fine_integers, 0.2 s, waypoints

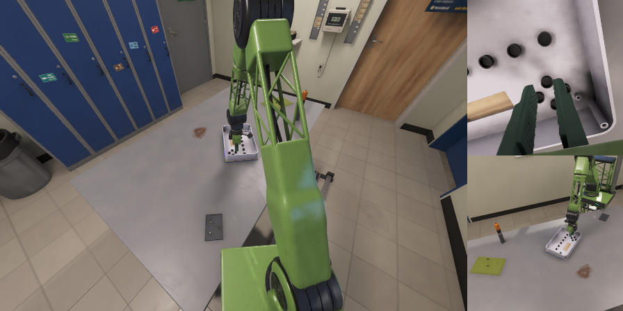R 748 120 44, 0 -2 -100, -100 7 0, 21. Base. Head -4 46. Camera 21 189 745, 69 -5 -72, -7 -100 0
74833,11962,4435,21390,-22884,223,2149,0,0,0,-693,8025

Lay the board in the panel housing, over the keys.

74826,11984,8457,21395,-22870,195,2149,-62,38,5,-700,8025
